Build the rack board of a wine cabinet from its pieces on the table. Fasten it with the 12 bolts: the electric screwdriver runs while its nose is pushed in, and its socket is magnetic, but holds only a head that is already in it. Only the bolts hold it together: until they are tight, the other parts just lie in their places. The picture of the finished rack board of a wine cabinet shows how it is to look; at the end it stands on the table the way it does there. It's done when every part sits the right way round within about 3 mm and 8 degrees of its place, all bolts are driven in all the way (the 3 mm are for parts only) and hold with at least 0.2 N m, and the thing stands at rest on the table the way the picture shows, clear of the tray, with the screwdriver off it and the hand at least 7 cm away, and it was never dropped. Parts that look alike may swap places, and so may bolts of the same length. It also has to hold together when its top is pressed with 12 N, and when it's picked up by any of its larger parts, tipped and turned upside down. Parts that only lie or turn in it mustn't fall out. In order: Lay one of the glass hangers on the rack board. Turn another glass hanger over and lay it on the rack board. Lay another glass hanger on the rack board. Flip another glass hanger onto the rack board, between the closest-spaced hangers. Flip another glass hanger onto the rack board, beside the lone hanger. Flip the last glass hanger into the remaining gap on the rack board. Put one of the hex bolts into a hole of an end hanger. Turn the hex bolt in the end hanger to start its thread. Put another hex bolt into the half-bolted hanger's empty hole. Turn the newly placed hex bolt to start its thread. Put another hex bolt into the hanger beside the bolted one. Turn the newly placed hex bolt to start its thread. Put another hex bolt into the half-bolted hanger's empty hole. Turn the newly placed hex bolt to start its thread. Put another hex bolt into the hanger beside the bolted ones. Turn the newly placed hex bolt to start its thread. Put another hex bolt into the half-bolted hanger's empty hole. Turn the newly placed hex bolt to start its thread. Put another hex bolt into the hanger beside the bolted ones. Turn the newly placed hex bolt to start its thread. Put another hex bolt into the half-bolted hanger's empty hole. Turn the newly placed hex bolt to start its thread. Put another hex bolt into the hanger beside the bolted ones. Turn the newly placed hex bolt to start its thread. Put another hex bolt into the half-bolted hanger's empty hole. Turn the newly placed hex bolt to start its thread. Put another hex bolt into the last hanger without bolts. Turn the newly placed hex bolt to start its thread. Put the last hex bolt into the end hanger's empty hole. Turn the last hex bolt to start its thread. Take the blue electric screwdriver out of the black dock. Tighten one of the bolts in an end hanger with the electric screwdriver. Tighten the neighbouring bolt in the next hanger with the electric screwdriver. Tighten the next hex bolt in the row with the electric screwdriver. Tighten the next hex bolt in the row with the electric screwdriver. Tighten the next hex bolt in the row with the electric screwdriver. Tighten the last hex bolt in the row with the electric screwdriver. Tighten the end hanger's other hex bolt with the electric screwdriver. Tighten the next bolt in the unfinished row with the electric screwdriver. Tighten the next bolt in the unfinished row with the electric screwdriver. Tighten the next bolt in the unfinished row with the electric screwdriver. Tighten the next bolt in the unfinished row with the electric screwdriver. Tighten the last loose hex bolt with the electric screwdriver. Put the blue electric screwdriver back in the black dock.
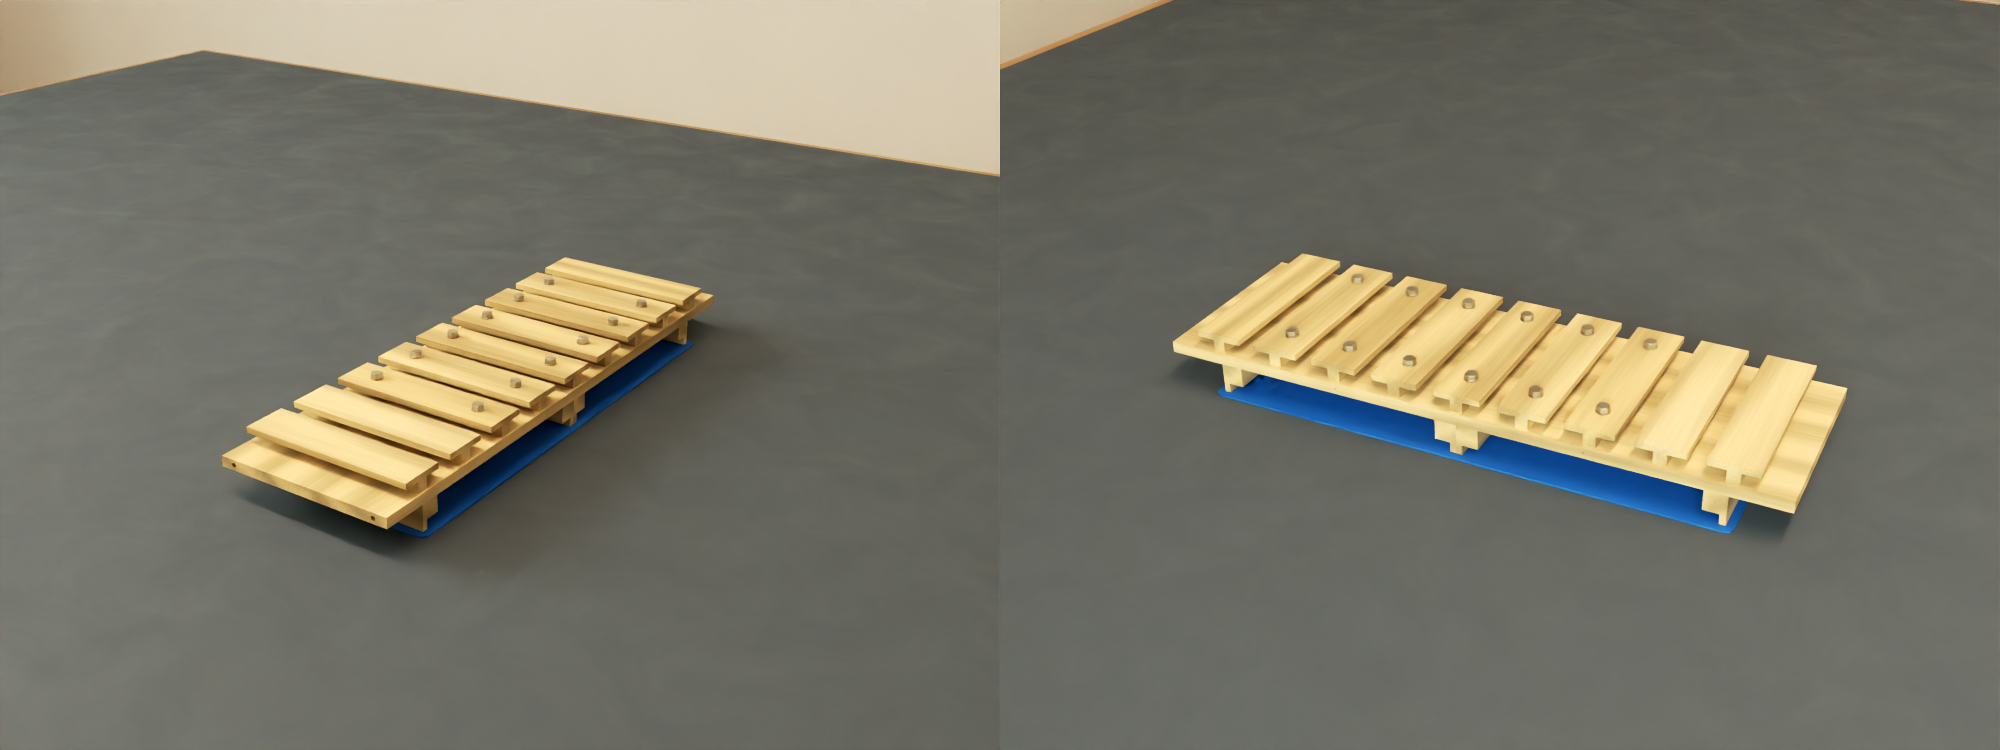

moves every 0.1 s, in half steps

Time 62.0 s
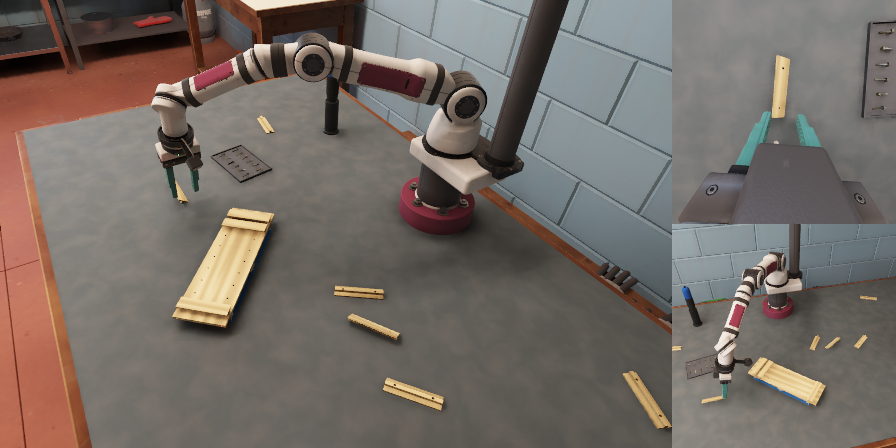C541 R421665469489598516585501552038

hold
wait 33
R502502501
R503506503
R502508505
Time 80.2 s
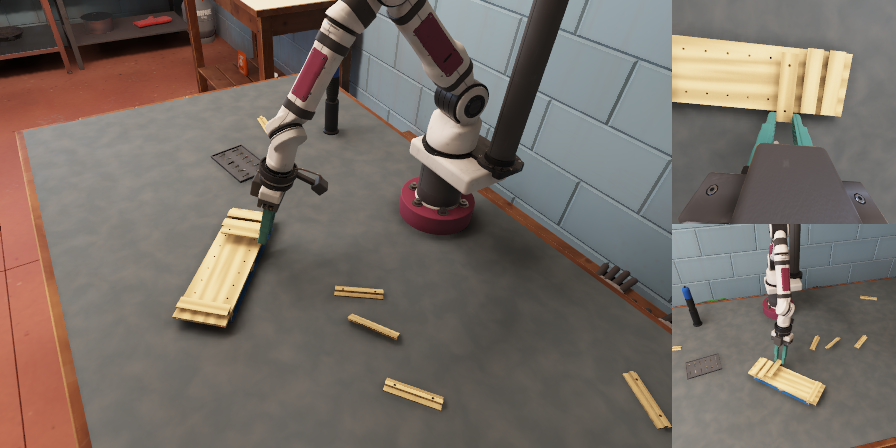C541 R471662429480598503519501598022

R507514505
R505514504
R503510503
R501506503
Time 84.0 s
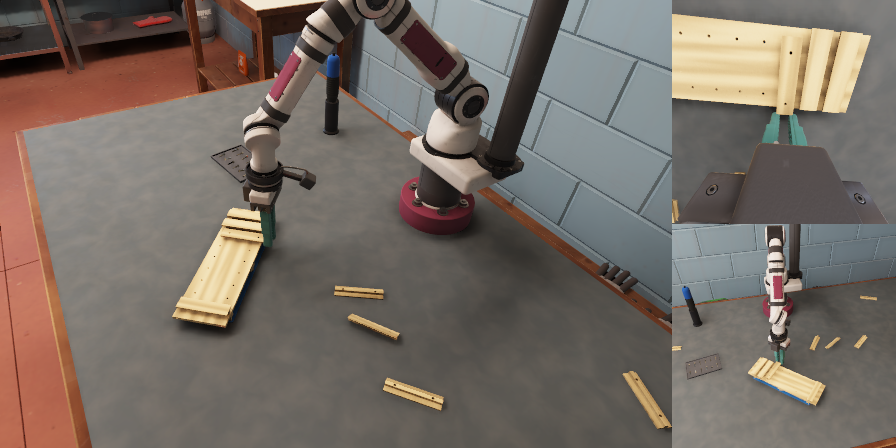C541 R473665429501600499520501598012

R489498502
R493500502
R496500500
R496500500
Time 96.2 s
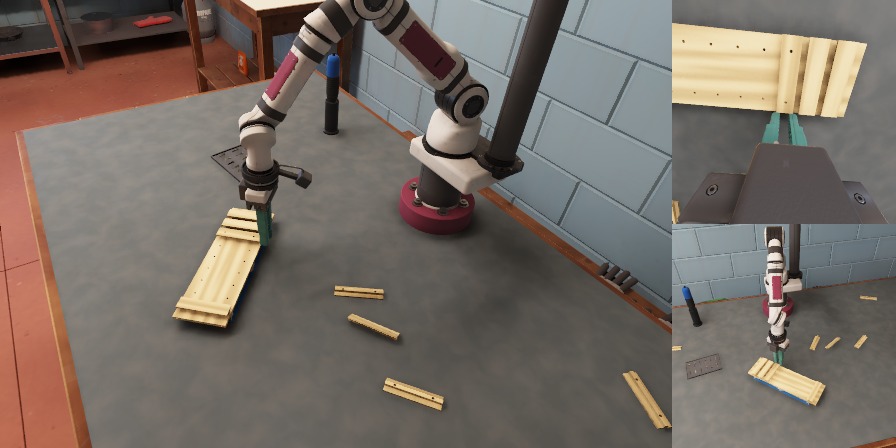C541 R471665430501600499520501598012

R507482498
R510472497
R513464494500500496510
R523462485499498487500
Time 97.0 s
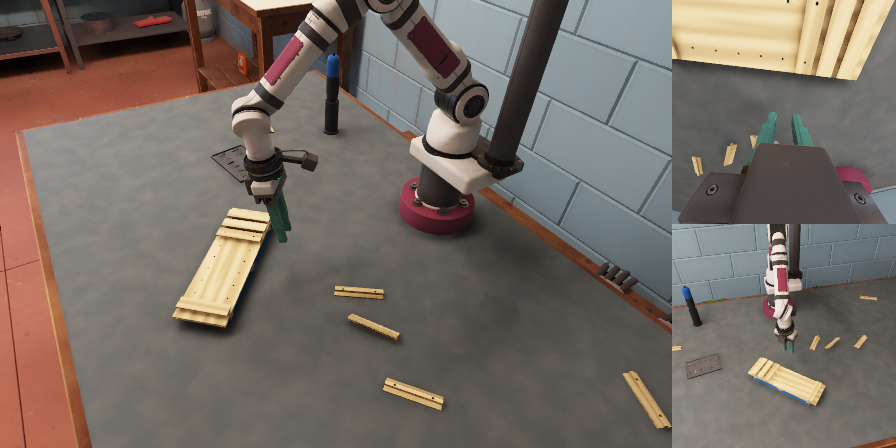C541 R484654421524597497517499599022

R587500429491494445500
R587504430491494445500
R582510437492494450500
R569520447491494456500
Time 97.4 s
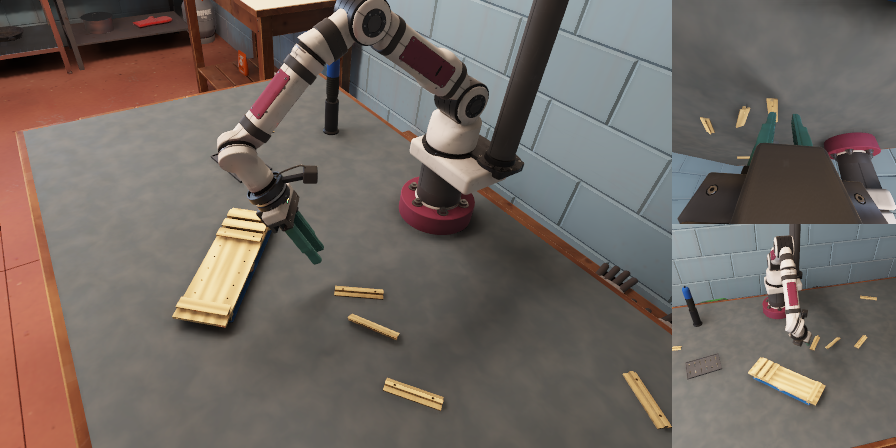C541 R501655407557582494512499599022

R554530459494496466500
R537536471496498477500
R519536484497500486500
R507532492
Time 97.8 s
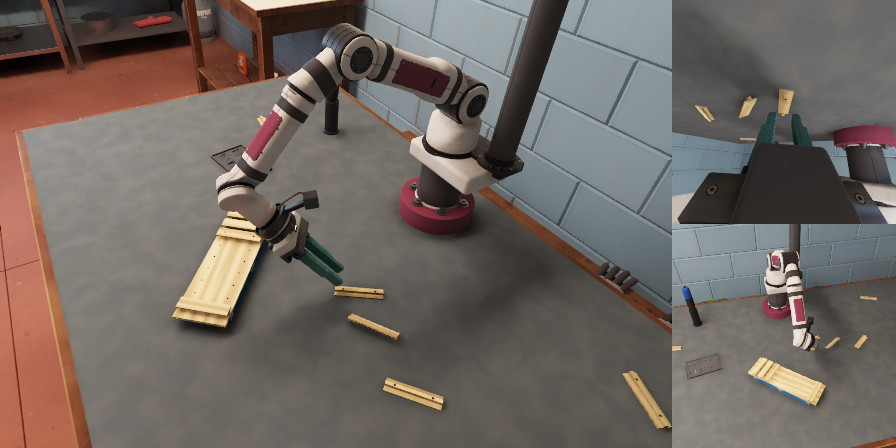C541 R509661401571570494509499600022

R503528499
R500518500
hold
hold
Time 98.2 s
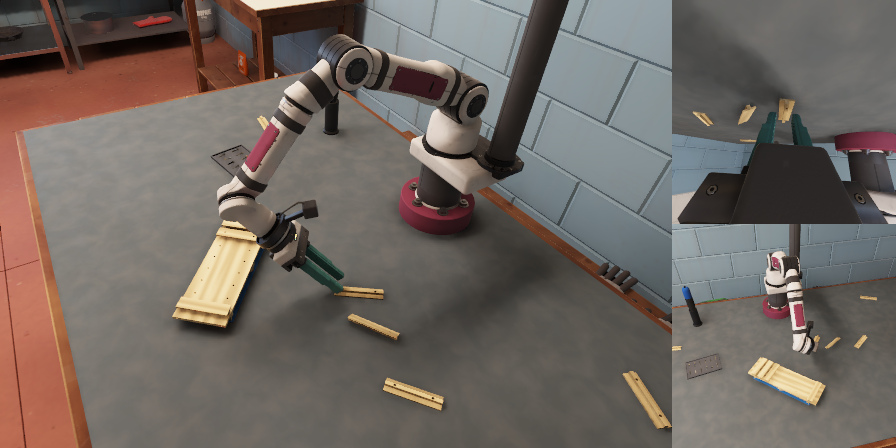C541 R510665401571570493510500600022

hold
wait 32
R502504501
R504510501
R503514503
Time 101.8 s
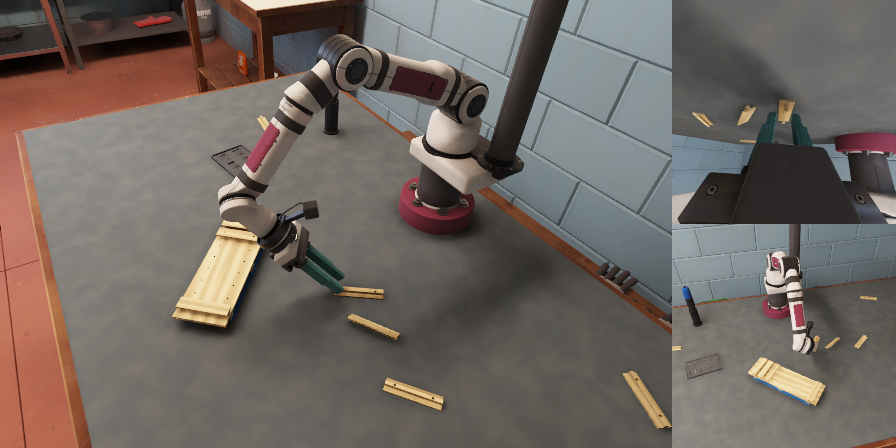C541 R510666401571570493510500600022

R503516503
R503514503
hold
R500504500
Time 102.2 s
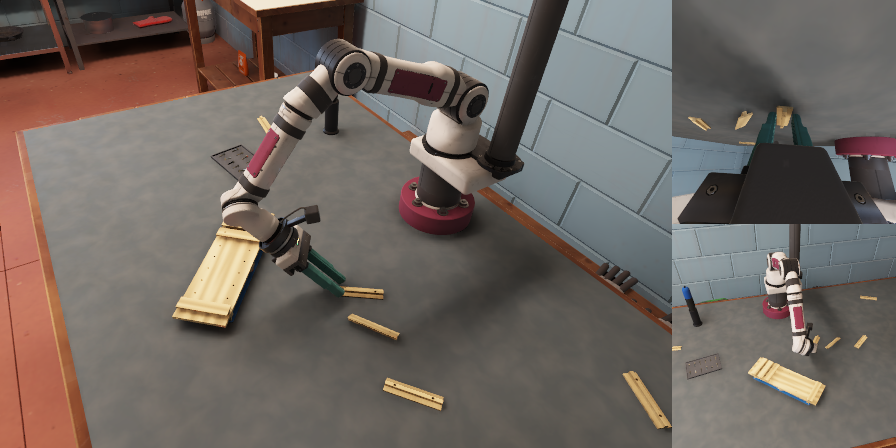C541 R511669401571570493510500600022

R500504500
hold
hold
R500500500500500500478
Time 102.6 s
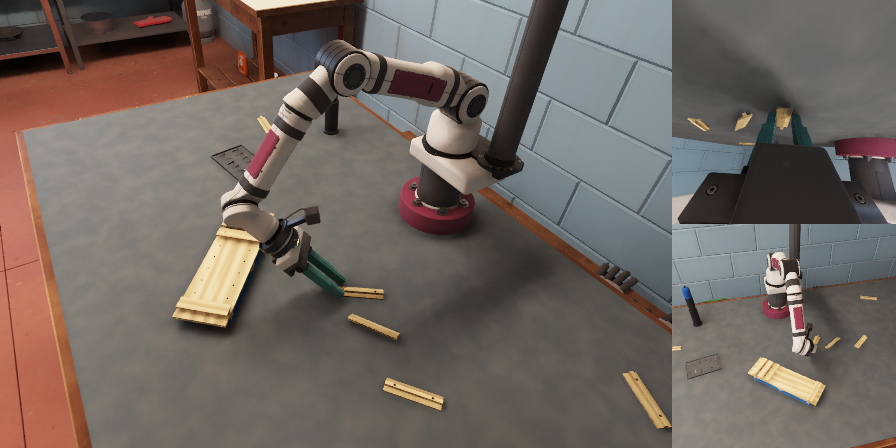C541 R511669401571570493510500600022

hold
hold
hold
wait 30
R500498500
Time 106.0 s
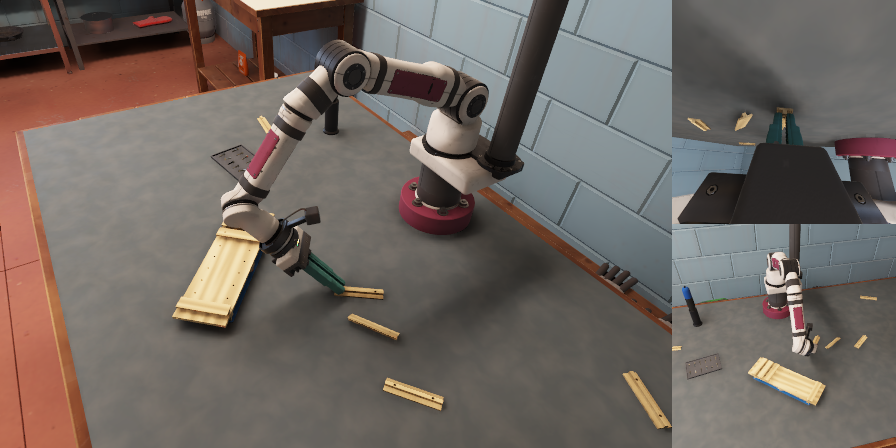C541 R511669401571570493510500600005

R500492500
R500482500
R498468499
R498452499502502501500
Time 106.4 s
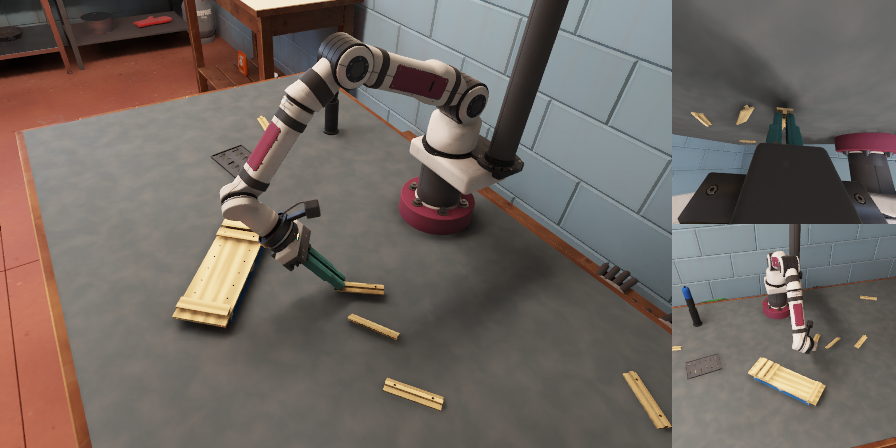C541 R510664401571570493510500600005

R496432500506504507500
R494424500511510515500
R489428496519516524500
R486440492528522534500
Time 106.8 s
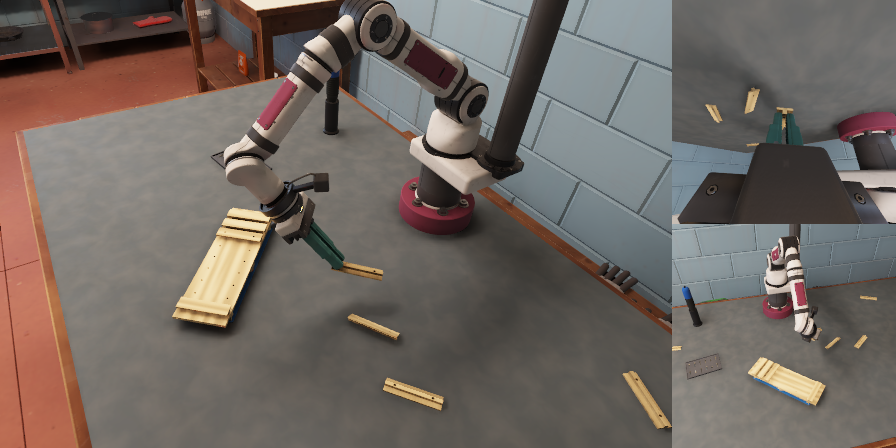C541 R508650401560580494519493598005

R484456492535528543500
R484472492537532549500
R481486493538534551500
R481494495539534554500
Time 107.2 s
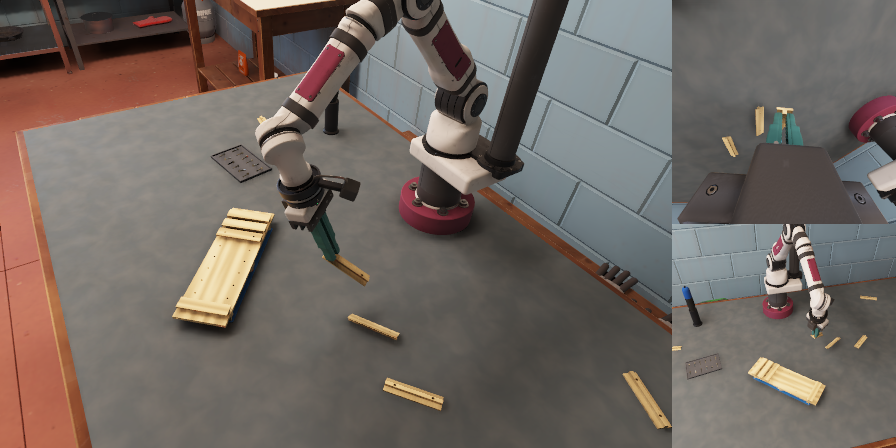C541 R505645399529595508546479586005

R481498495539534554500
R481500495539534554500
R481500495539534554500
R481502495539534554500
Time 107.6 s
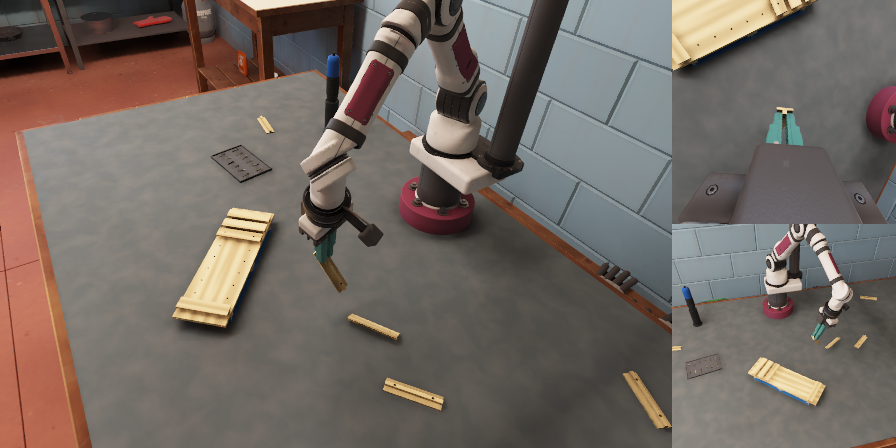C541 R501644398497595532572480566005

R481504493537534553500
R481508493536534552500
R483510494533528547500
R486512497528522539500
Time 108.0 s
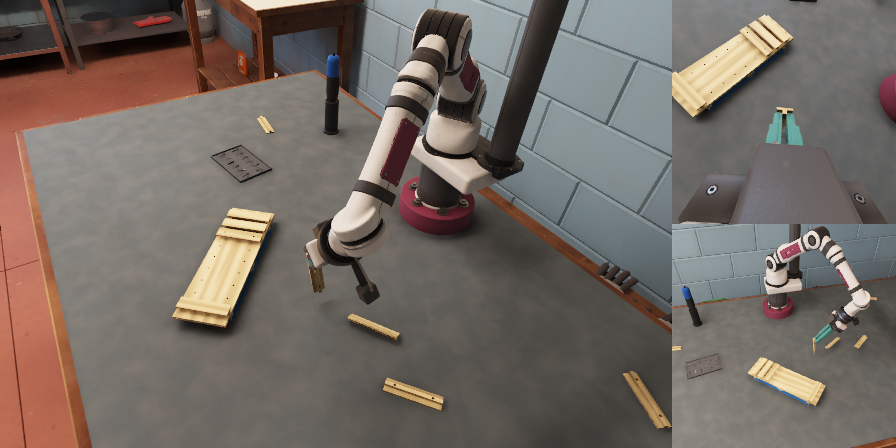C541 R497646397476579557589494545005

R492518499518516526500
R496524500509510514500
R498522499504504506500
R498516499
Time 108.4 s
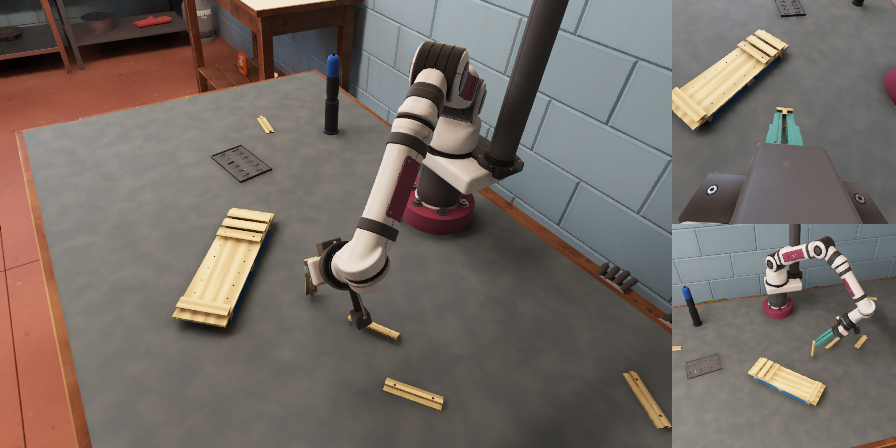C541 R496650397473572564592501539005

hold
hold
R500500500
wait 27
R500504500
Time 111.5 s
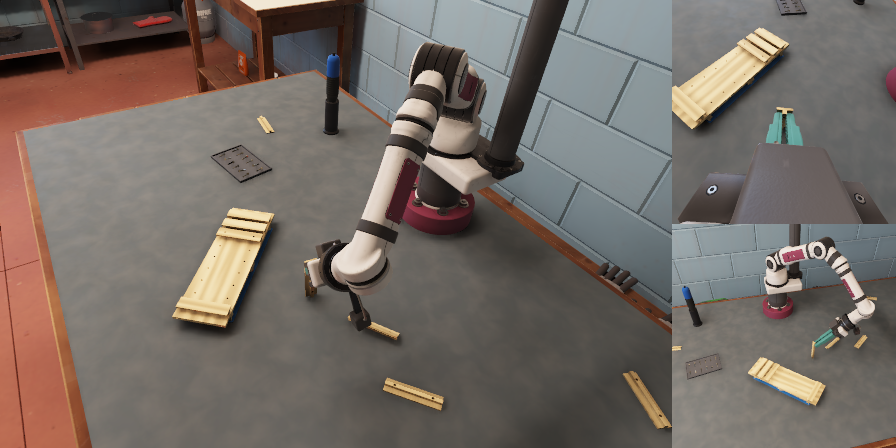C541 R496651397473572564592500539005

R500506500499500502500
hold
R500500500500500500540
R500500500500500500540
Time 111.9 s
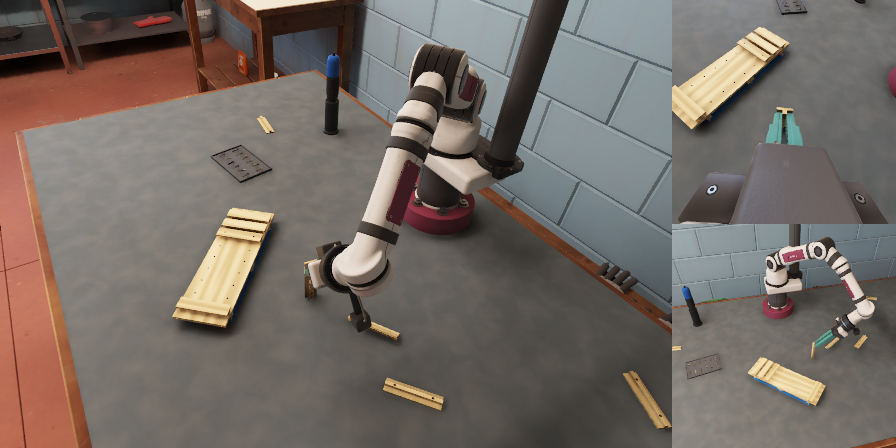C541 R496651397472572563592501539006

R500500500500500500540
hold
hold
hold
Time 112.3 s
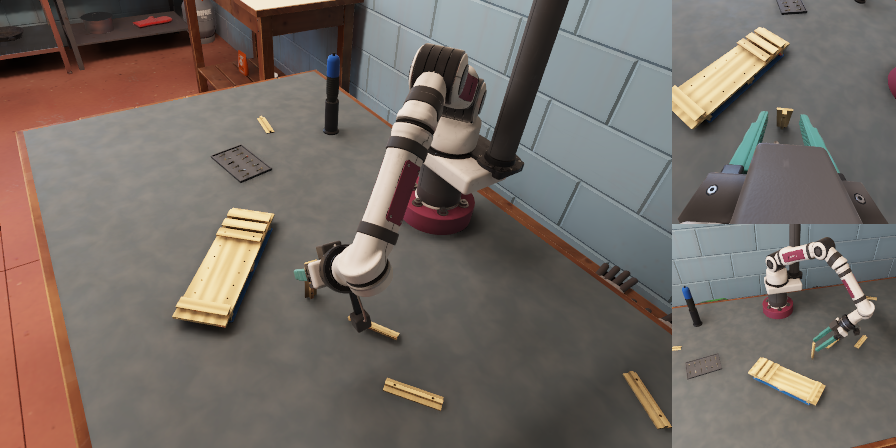C541 R496651397472572563592501539046

R500500500498500499500
R500498500487500495500
R499496502476500491500
R499494502463500484500
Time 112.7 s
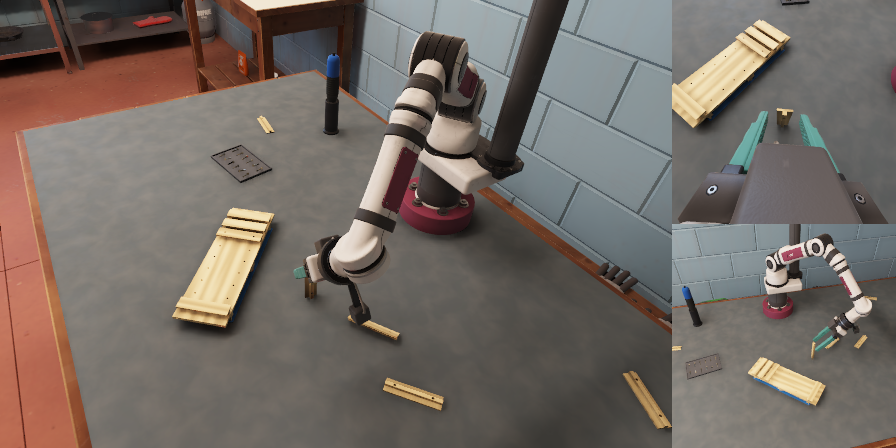C541 R496651397474578557592501539046

R499494502456500481500
R499492502448500478500
R499492502445500477500
R499492502444500474500
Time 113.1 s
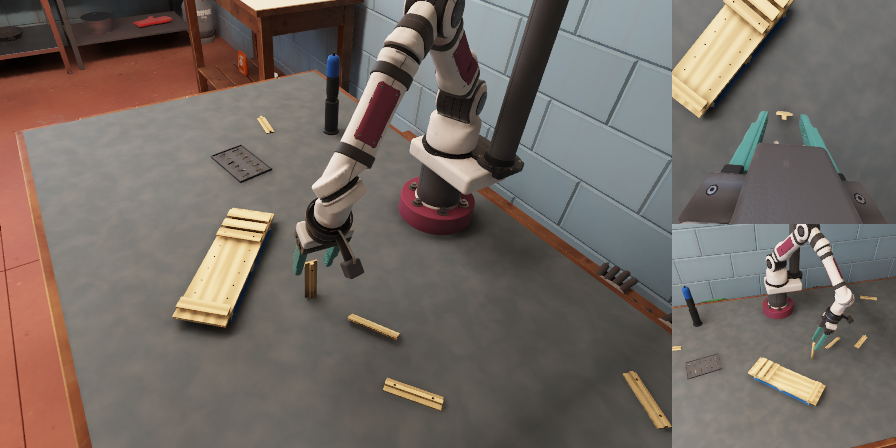C541 R496650397488596526592501539046

R499492502444500474500
R499492502443500476500
R499492502443500476500
R499494502443502476500
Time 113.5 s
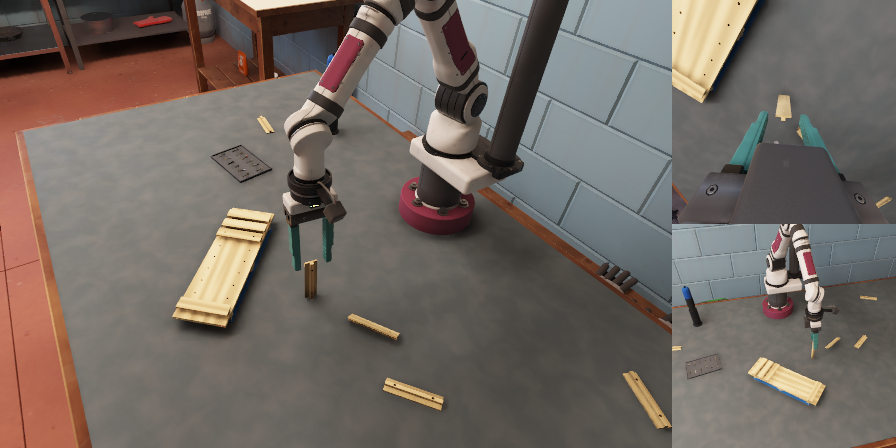C541 R496649398505599487592501539046

R499494502444502474500
R499496502443500476500
R499496502443498476500
R497496501443500476500
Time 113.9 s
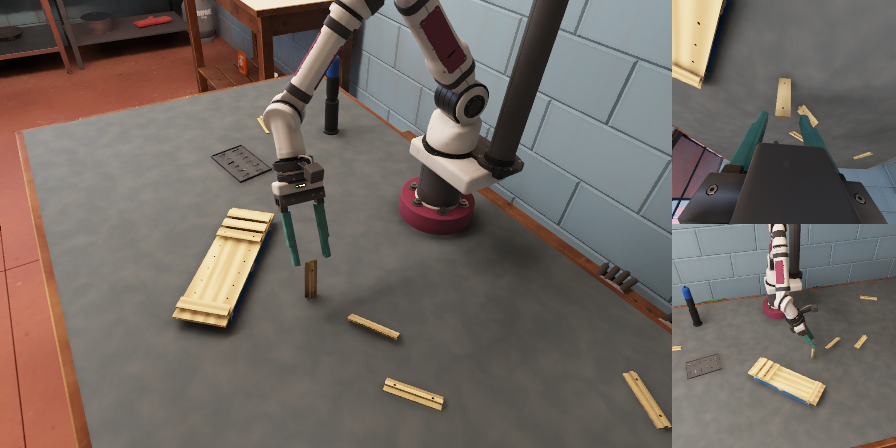C541 R496648398521584450592500538046

R499498502443500476500
R499498502442500478500
R499498502442500478500
R497500503442500478500
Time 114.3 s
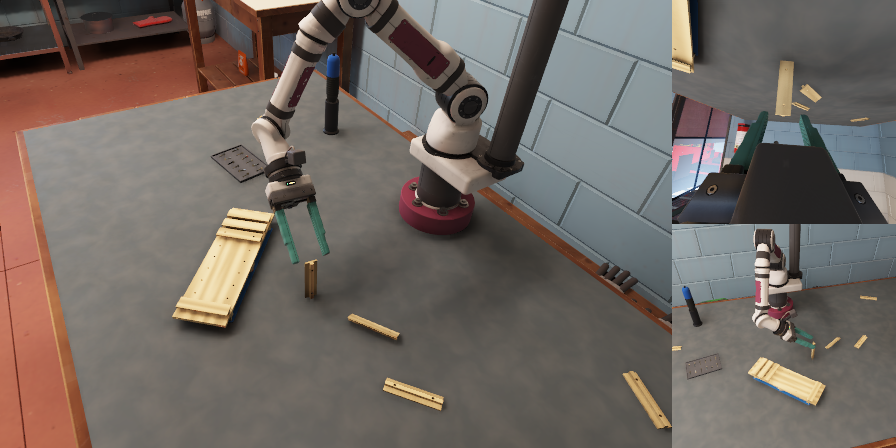C541 R496647399533552421592499538046

R497504503443500476500
R499504502447500477500
R499504502452500479500
R499502502459500484500
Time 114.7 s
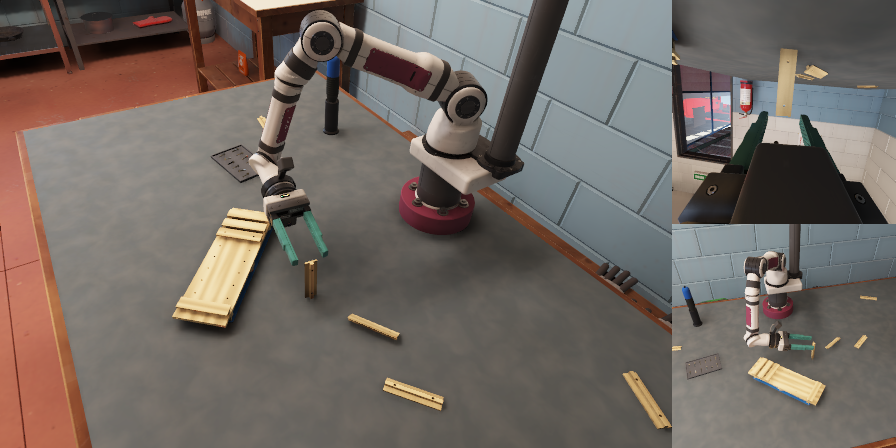C541 R496648399539514409592499539046

R499502502470500489500
R499500502483500494500
hold
hold
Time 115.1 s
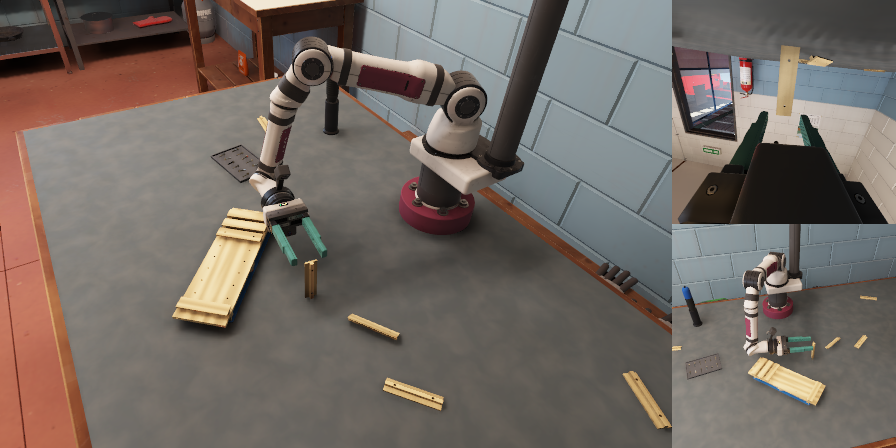C541 R496648400539499408592500539046

hold
hold
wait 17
R502500494500502500500
R505500487
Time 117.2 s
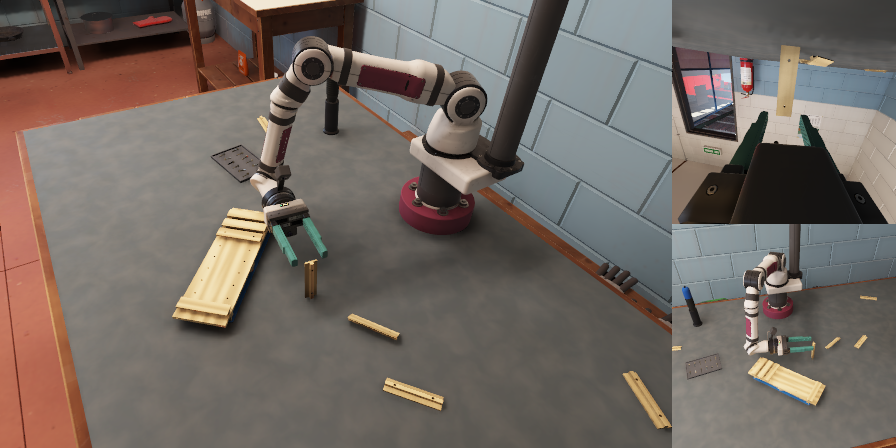C541 R496648399538499408592500538046

R505500487
R503500493
R500500496
R500500496
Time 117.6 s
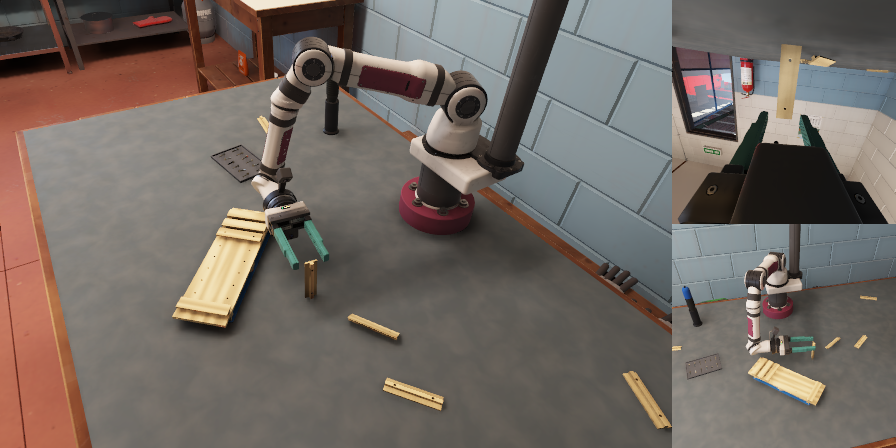C541 R496648397538499408592500538046

R501500496
hold
hold
R500500500500500500472
hold
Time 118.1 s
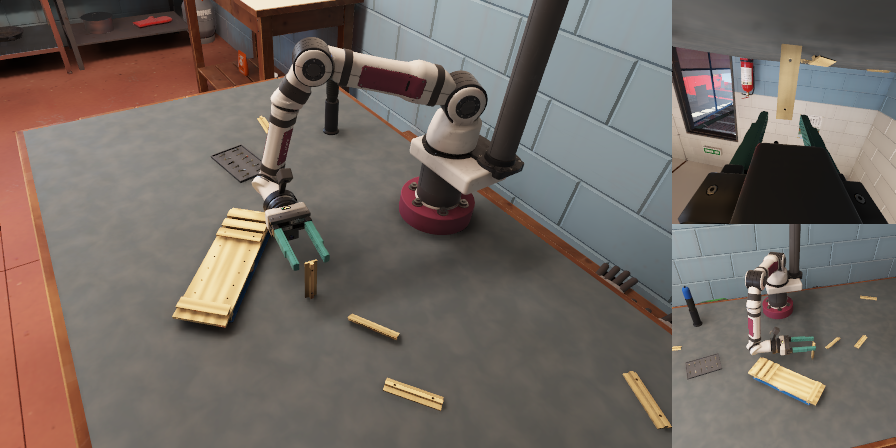C541 R497648397538499408592500538046

hold
hold
hold
R500500500500500500492
hold
hold
R500500500500500500504
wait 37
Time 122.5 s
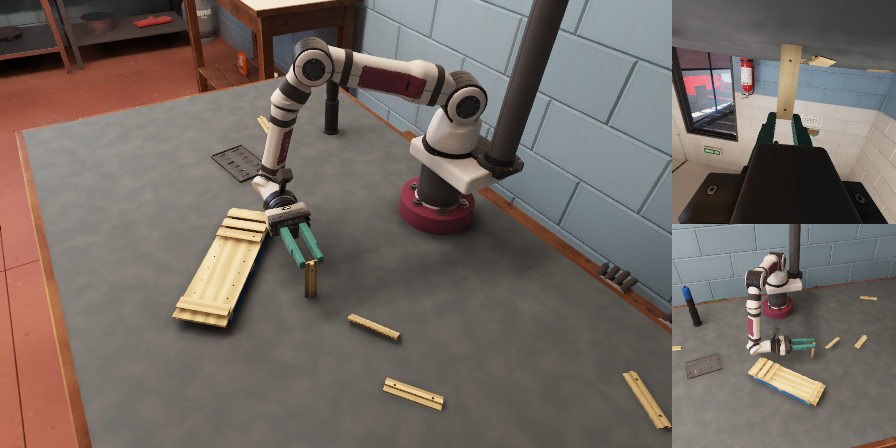C541 R497648397538499408592500538022

R500496500
R500490500
R498480499504500501500
R496470500506496507500
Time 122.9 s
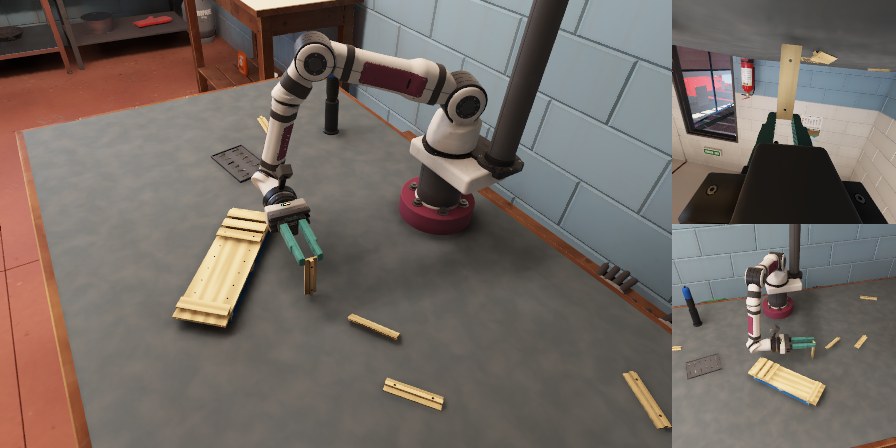C541 R496645397538501408592500538022

R490470503510492512500
R483476504516486521500
R476482506525480531500
R471488508531476537500
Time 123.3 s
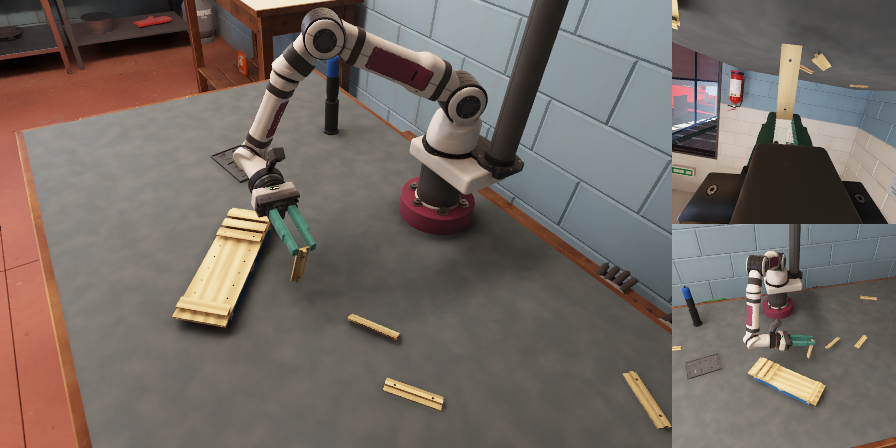C541 R492641398547520414587509549022

R468492511535474543500
R467496513535474543500
R465498512536474546500
R463500512536474546500
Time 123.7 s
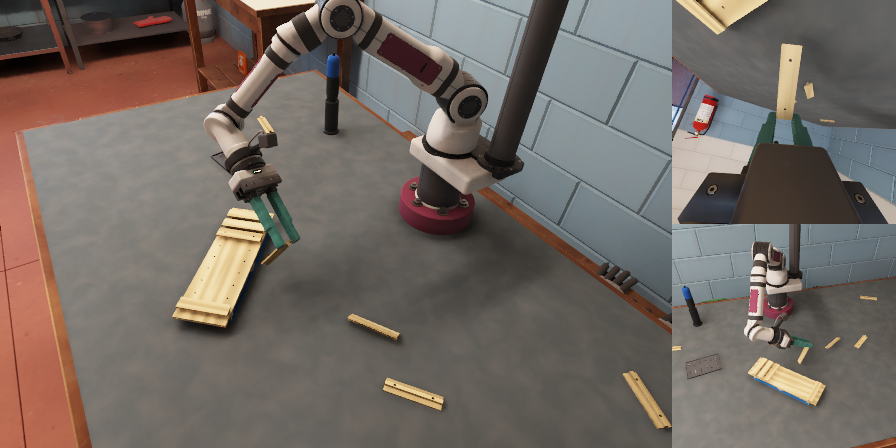C541 R485640401549555433571520568022

R463502512536474546500
R466502510537472544500
R467502509537472544500
R465502508538474547500
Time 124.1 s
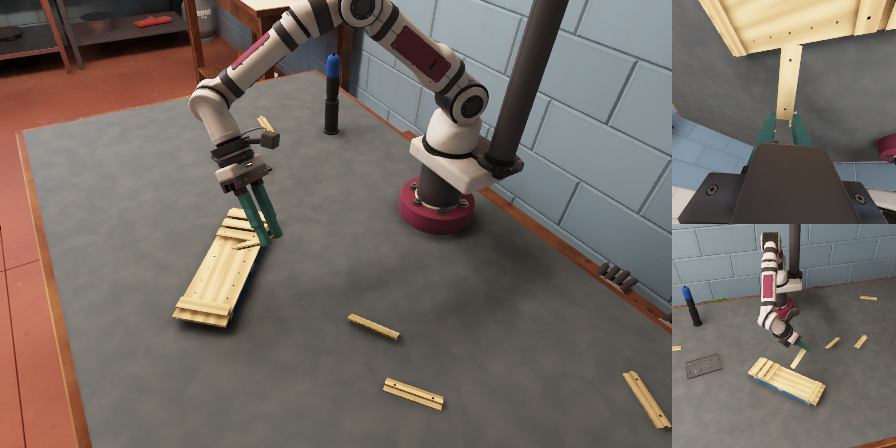C541 R478641403538583459549519585022

R464508510536474546500
R464518510536472546500
R466532510535474541500
R470544510531478537500
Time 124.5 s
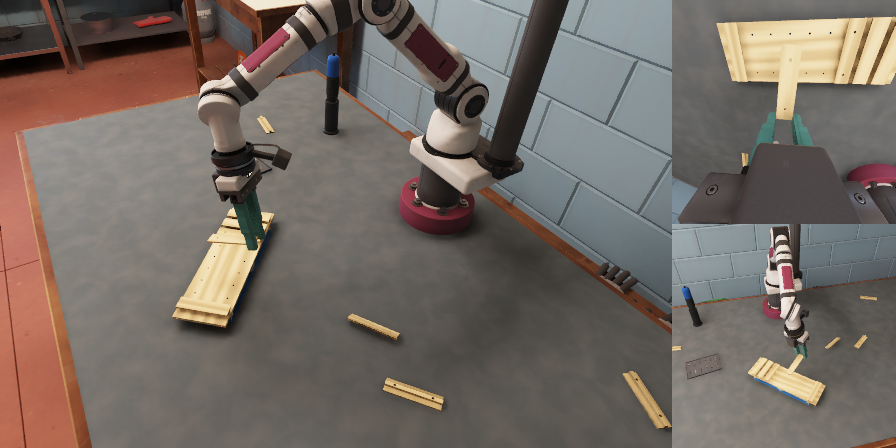C541 R470645405515598487528508596022

R477554508523482530500
R485560505517488522500
R492560503512492513500
R498552499
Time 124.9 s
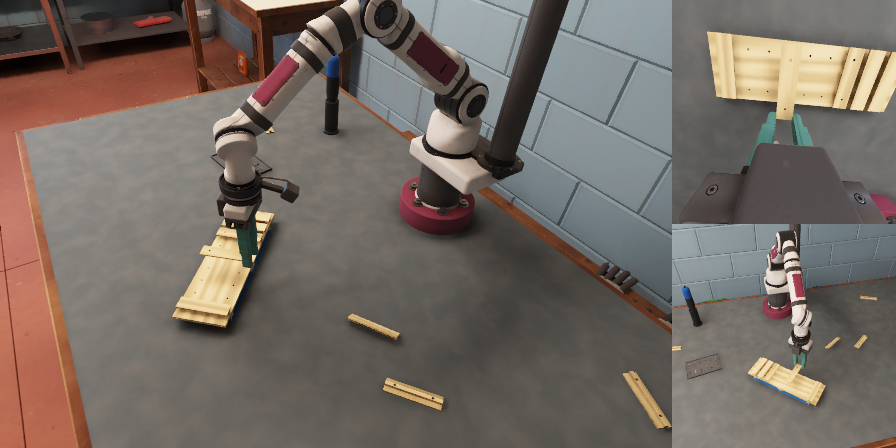C541 R467657406502600499519501598022

R500538500
R500528500
R500518500
hold
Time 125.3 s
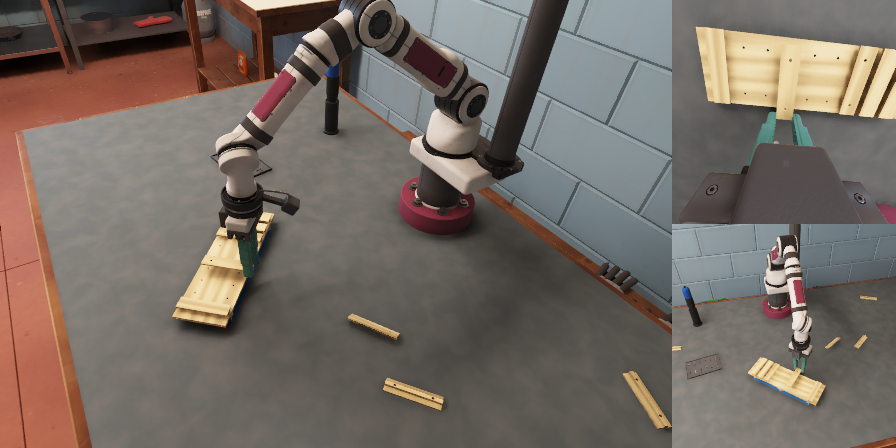C541 R467662406501600499519501598022

hold
hold
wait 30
R500504500
R502510501
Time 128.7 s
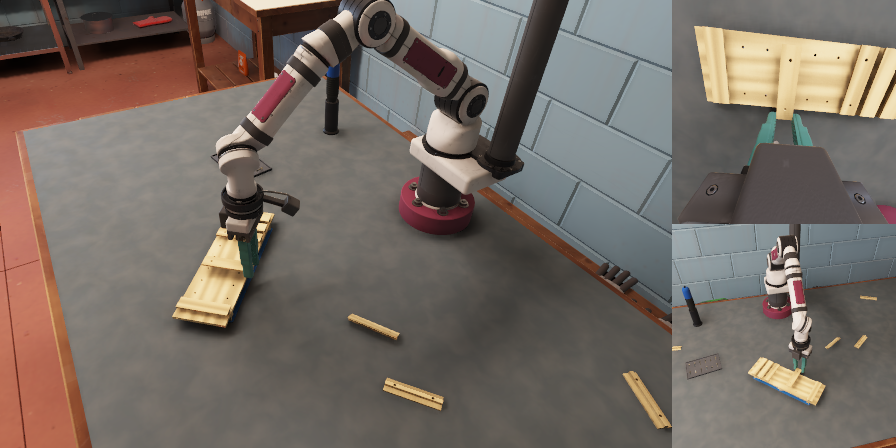C541 R467662406501600499519501598022

R502514501499500502500
R500514500
R500512500
hold
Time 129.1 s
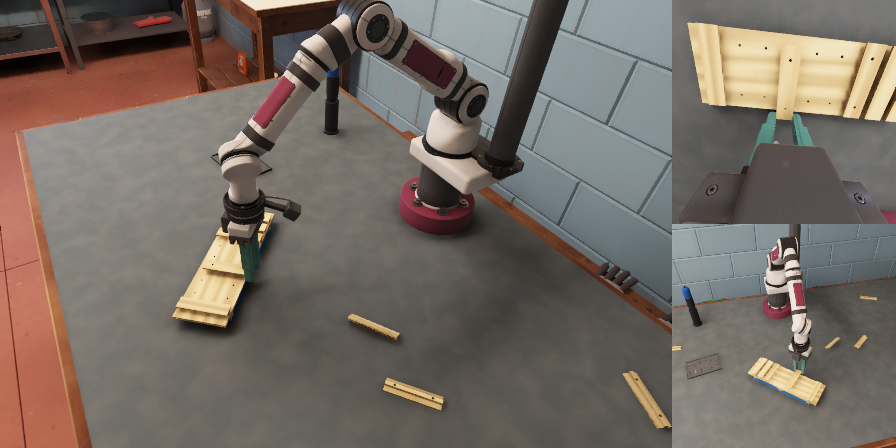C541 R467665406501600498519501598022

R500504500
R500504500
hold
R500502500500500500515
